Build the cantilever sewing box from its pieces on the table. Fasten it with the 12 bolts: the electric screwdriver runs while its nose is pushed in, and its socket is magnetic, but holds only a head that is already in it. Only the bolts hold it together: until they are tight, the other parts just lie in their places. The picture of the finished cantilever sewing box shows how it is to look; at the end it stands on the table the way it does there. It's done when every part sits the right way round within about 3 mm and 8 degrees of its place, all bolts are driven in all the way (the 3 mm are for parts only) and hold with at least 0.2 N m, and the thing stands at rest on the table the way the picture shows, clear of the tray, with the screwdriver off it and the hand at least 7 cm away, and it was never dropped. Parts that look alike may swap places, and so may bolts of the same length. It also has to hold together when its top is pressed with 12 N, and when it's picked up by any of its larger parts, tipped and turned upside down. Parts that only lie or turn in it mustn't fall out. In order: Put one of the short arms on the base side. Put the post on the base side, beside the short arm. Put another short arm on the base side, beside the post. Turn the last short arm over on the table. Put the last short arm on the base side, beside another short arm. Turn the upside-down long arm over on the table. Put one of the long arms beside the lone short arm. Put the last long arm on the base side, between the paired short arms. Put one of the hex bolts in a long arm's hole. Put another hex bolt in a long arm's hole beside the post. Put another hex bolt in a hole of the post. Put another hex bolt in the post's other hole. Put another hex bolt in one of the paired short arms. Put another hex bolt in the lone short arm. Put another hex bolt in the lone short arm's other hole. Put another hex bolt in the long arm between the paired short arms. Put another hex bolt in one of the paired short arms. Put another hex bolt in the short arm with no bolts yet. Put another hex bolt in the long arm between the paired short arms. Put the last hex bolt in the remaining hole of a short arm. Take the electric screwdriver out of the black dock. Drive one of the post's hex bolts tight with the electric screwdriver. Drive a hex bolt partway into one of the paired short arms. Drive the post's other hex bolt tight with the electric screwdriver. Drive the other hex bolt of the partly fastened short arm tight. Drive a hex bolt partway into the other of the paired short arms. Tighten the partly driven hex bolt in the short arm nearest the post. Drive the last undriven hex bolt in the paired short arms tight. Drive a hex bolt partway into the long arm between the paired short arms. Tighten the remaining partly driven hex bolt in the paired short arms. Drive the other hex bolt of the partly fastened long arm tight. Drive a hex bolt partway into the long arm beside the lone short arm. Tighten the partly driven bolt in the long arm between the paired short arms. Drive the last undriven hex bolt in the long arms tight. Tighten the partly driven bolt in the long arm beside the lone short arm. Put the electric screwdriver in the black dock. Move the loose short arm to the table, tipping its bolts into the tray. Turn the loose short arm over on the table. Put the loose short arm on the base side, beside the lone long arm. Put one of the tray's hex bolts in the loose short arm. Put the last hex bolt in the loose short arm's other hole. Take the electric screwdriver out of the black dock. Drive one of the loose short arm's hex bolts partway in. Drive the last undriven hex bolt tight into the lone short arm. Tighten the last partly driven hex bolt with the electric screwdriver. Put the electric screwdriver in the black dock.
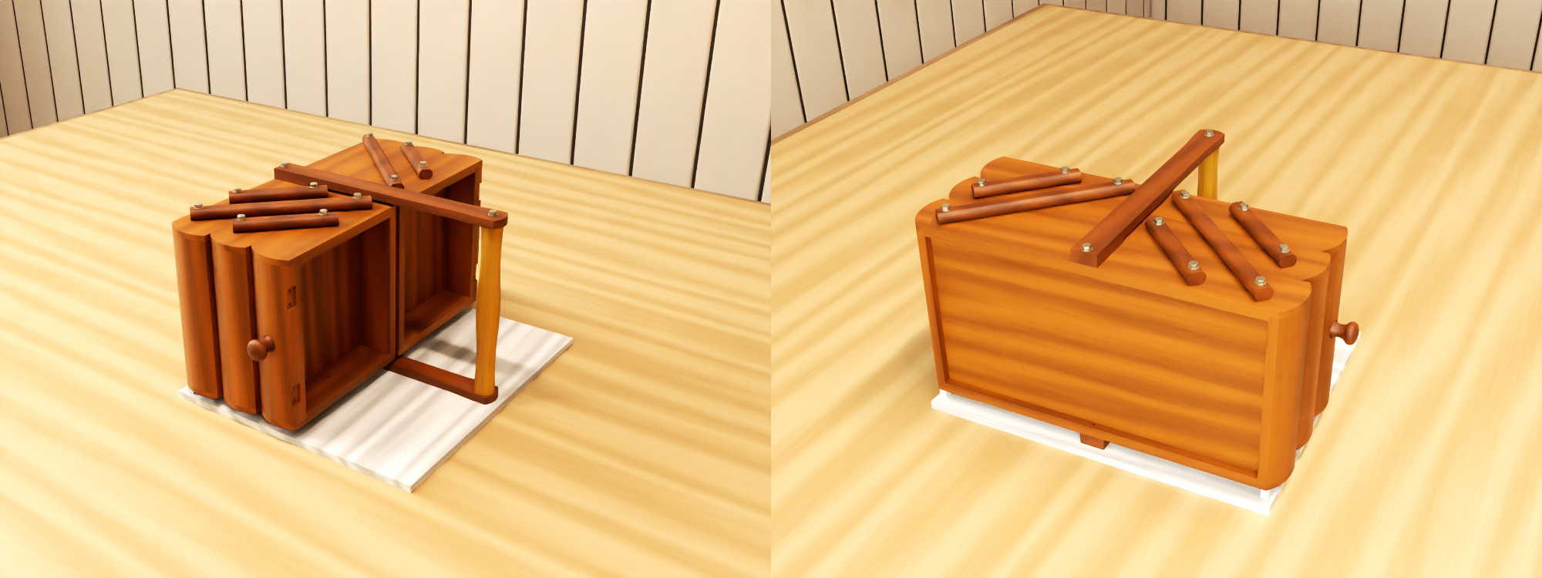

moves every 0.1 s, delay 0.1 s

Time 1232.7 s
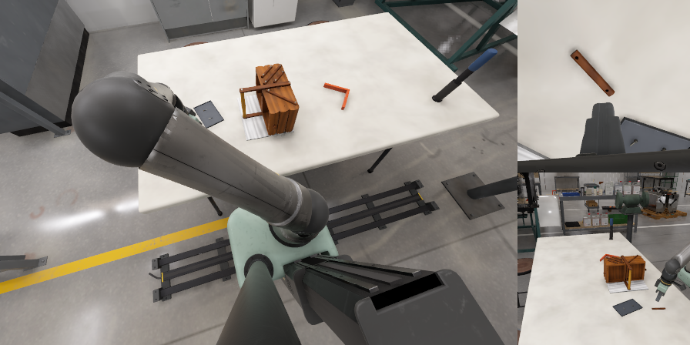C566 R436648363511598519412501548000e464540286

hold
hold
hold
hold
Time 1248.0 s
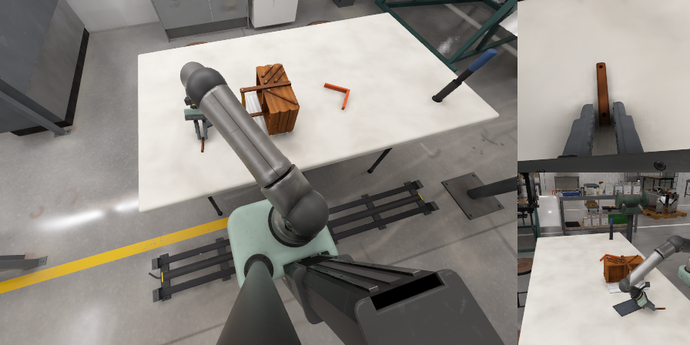C566 R437662366506567426400501492016e469575341

R500500500500500500497
hold
R500500500500500500497
hold
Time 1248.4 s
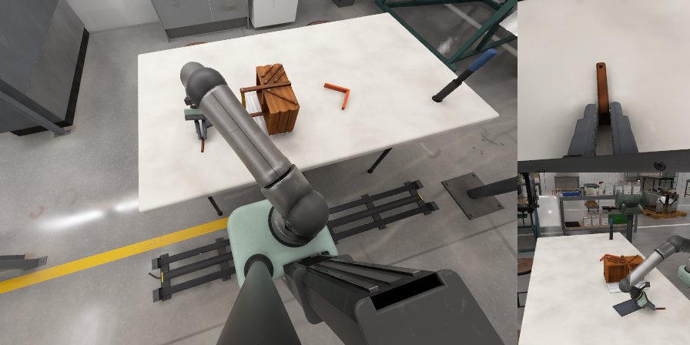C566 R437662366506567426400500492011e469575341

hold
hold
hold
R500500500500500500496
R500500500500500500509
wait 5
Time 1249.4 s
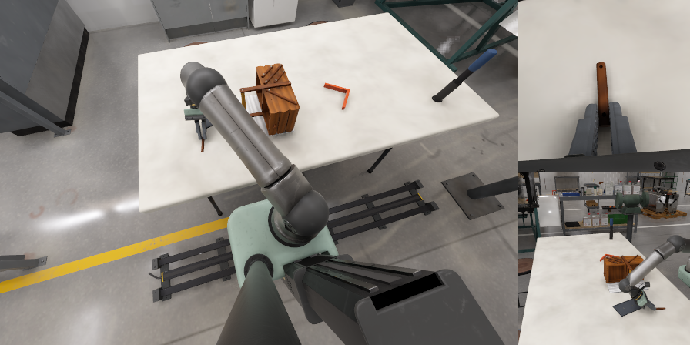C566 R437662366506567426400501492012e469576341

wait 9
R500498500502500500500
R500496500506500500500
R499493500510501501500
R500490500514501501500
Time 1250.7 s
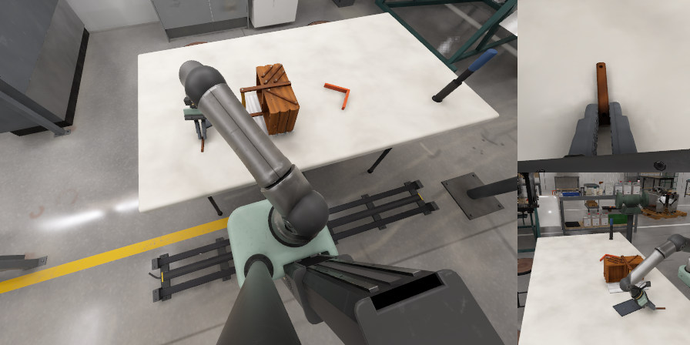C566 R437661365506571430400501493012e469570338

R501488499518502501500
R500488499521504501500
R500488500523506500500e500459461
R499488500523507500500
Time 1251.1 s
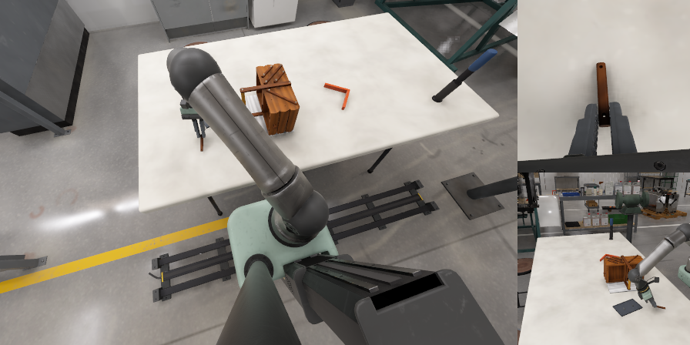C566 R437656365501588452400500498012e470552323

R499489499523508499500
R500490500523509498500
R499491500523510498500
R498491501522510497500
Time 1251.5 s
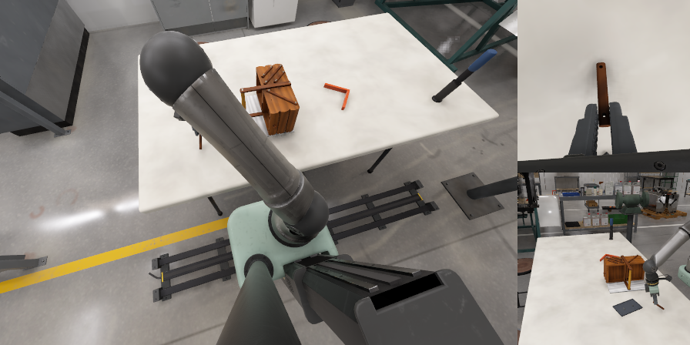C566 R437651365499599490401500513012e471539306

R499492501522510495500
R499494501522510494500
R499494501522510494500
R499495501522510493500
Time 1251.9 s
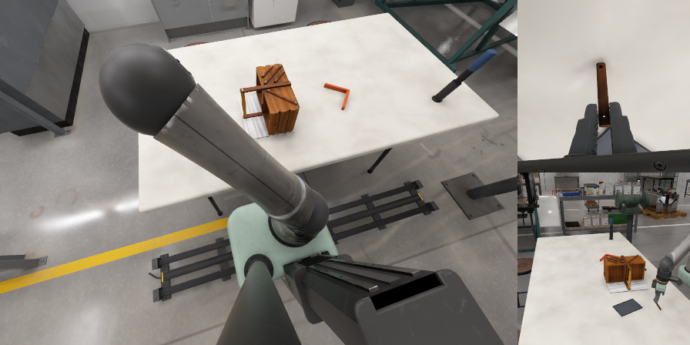C566 R436648365505598518404500526012e466538288

R499496501521510492500e471524448
R499497501521510492500
R500499501522509491500
R501500500522508489500
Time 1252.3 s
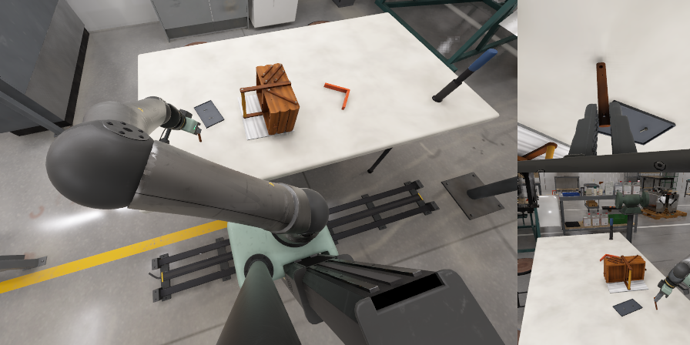C566 R436646365520586546409500541012e454550266

R500501500521507489500
R500501500520506489500
R500501500518504490500
R500503500516502491500
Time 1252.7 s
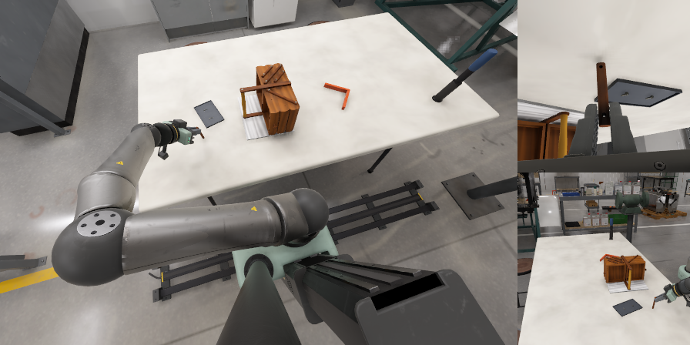C566 R436647365538564567413500549012e444574248

R499505498513501493500
R497507493508500495500
R496507491501500499500
R495506492495500503500
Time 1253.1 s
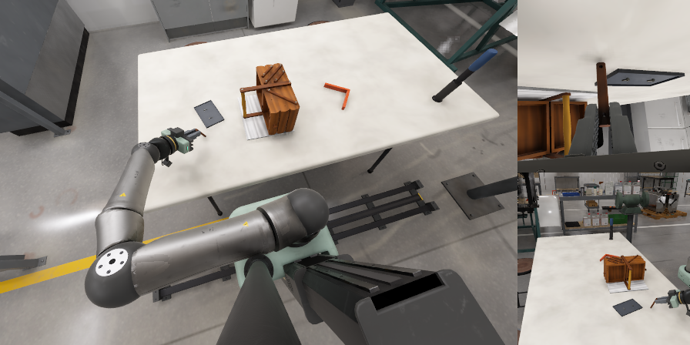C566 R435649363544548576414500550012e442587241

R495506493491501505500
R495506493489500506500
R495505493489500506500
R496504493490500506500
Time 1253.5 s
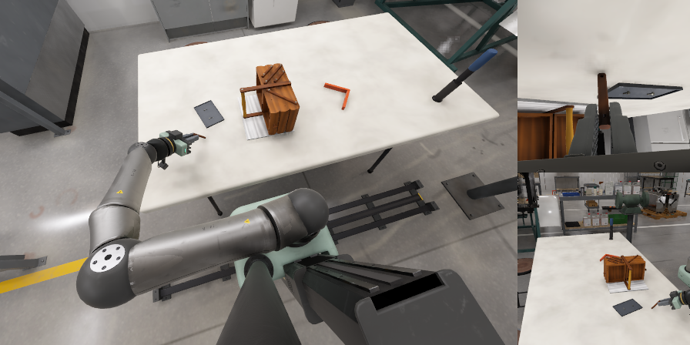C566 R433651360540561568414500551012e444576246

R496504494490500506500
R496504494489500507500
R497504495489500506500
R496504494490500506500
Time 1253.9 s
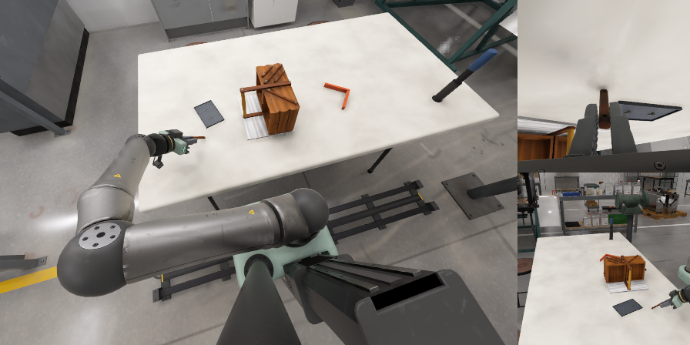C566 R431653357534574558414500551012e447565253

R496505494490500506500
R497504494490500506500
R497504495489500506500
R497505495489500506500
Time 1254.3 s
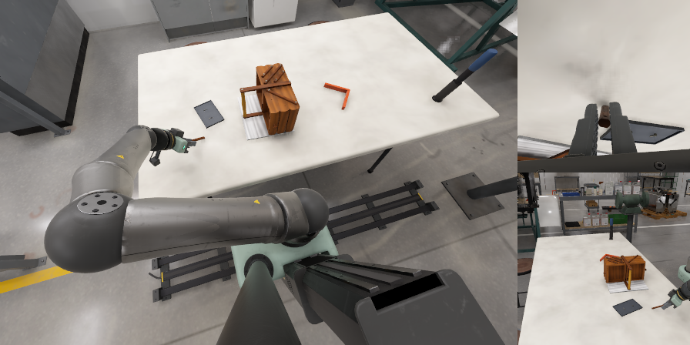C566 R430655355527585546414500551012e450556261

R497505496490500506500
R497505495490500506500
R497505496490500507500
R498505497490500507500
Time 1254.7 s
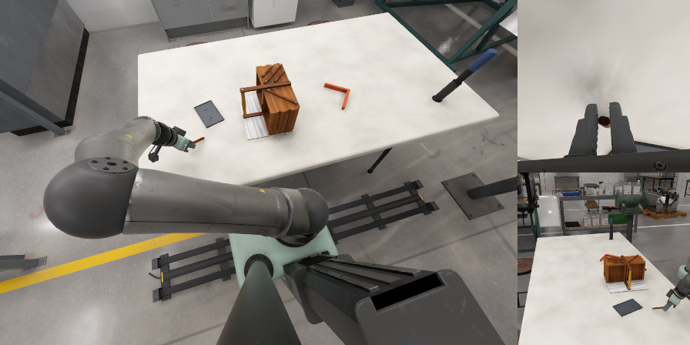C566 R428657353519593532414500551012e454549271

R498505497489500506500
R498505497489500506500
R498505497490500506500
R499505497490500506500
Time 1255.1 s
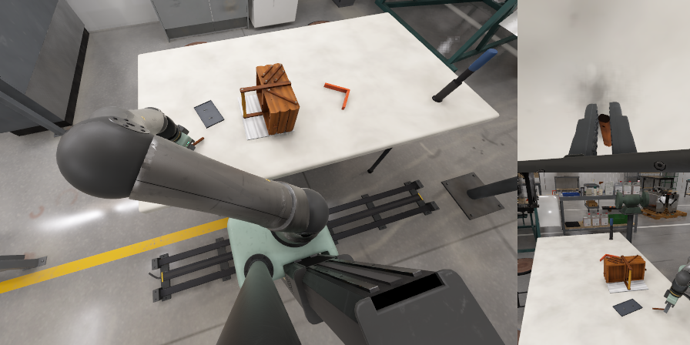C566 R427659351510598517414500551012e458545282

R499505498490500506500
R499505499490500506500
R499506499492500505500
R499509498496500502516
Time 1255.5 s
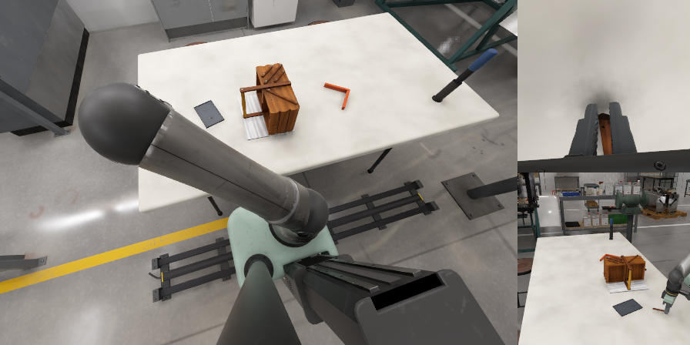C566 R427662351501600501414500551011e461543291

R499508498
hold
hold
hold
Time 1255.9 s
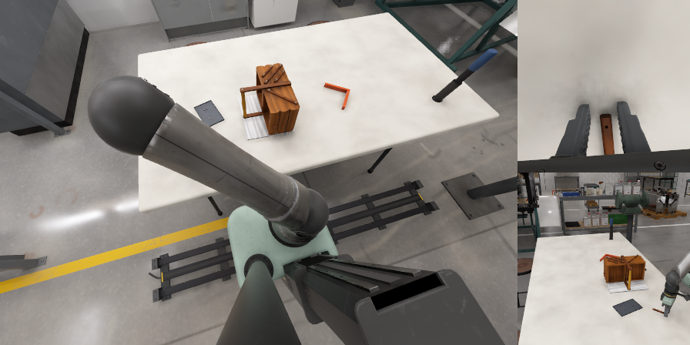C566 R427664350500600500414500551027e460544292

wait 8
R500499500
R500493500
R501487500
R502481501
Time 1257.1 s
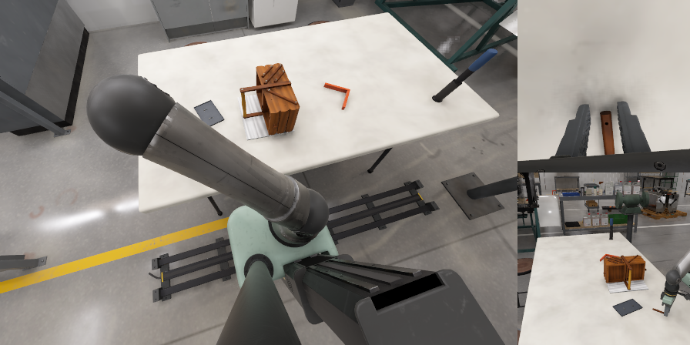C566 R427660350500600500414500551027e462543291

R503479504499500500529
R505479507
R507482509
R506487507
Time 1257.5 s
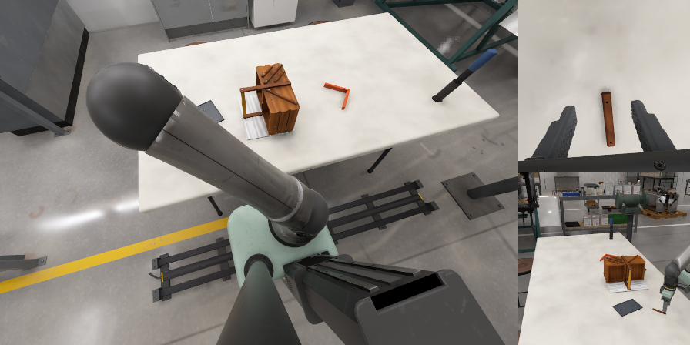C566 R429652353500600499414501551056e466539291

R505492506
hold
R501499501
hold
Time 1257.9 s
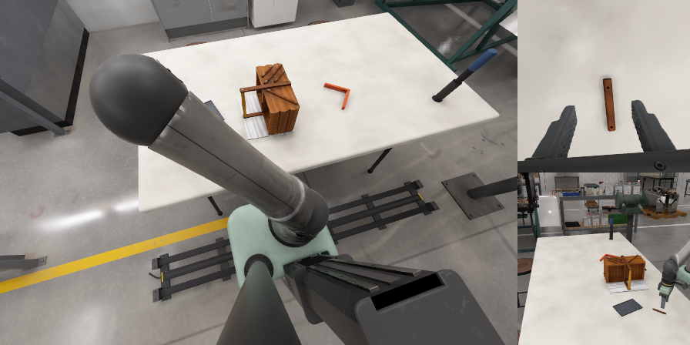C566 R430650354500600499414501551056e467538292

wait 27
R500500501500500500465
R501504504e495503501
R502510509
R503517511
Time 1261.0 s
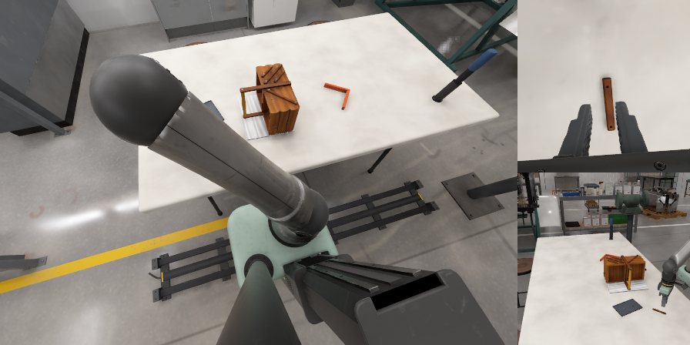C566 R431651356500600499414501551021e465540293

R504522511
R503522508
R501520504
R500515501
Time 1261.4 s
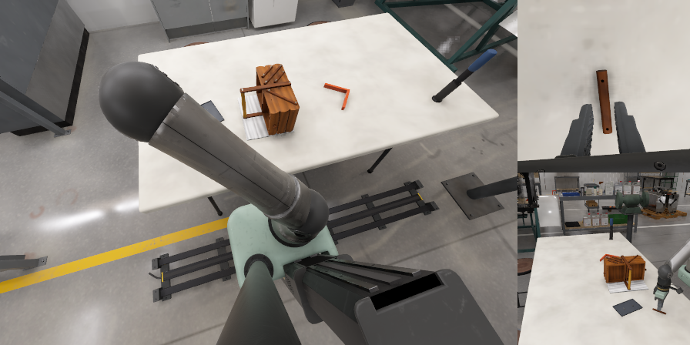C566 R432660360501600499414501551021e462545298

R499510500
R500505500
hold
hold
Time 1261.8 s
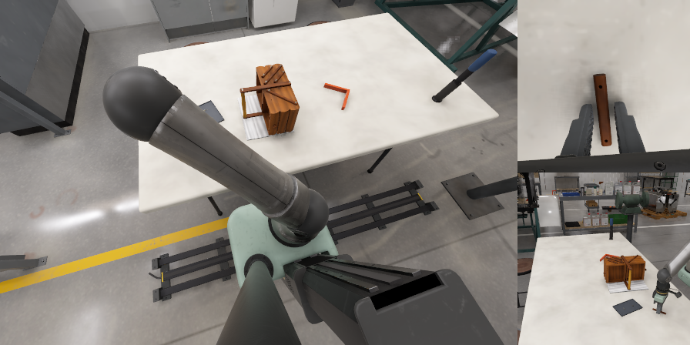C566 R432664360500600499414501551021e461546299

R500500500
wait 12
R500500500501499500497
R500500500501499500509
R500500500500500500500
R500500500499500500497
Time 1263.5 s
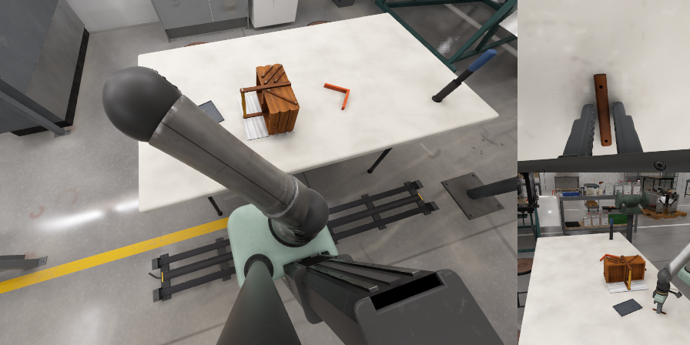C566 R432664360500600500413500550020e461546299

R500500500500500500496
hold
R500500500500500500497
hold
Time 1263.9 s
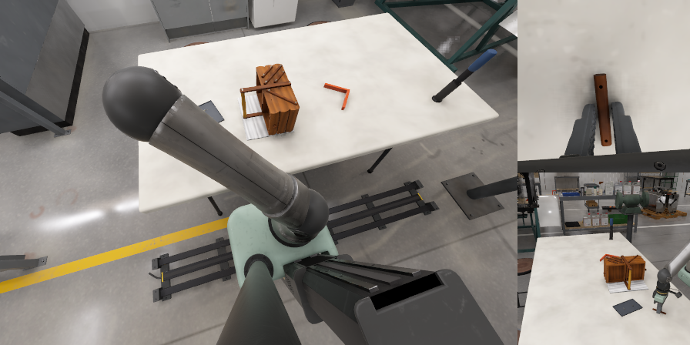C566 R432664360500600500413500550013e461546299

R500500500500500500497
hold
hold
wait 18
R500497500
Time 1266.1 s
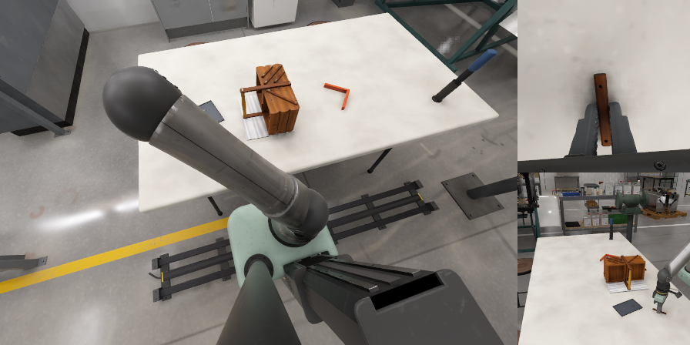C566 R432664360500600500413500550011e461546299

R500491500
R501483500
R502477501500501500500
R506471502500504500500
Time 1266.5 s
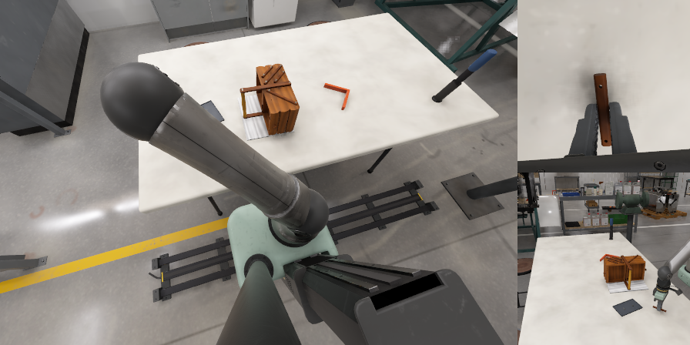C566 R432657360500600500414500551011e464542297

R513466504500507500500
R520463506500510500500
R527463508500514500500e519483491
R532466509499517500500
